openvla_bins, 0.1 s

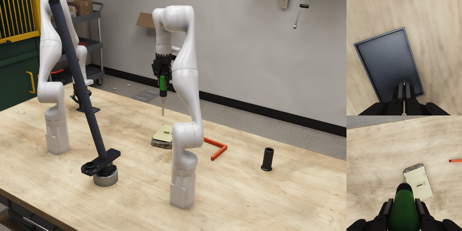R -47 -162 1759, -3 89 46, 77 31 -56, 36. L -515 -60 2074, -3 90 44, -73 29 -62, 2. Camera 917, 2 -89 -45

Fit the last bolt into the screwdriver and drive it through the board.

128 128 128 128 128 128 77 133 125 124 127 128 126 0
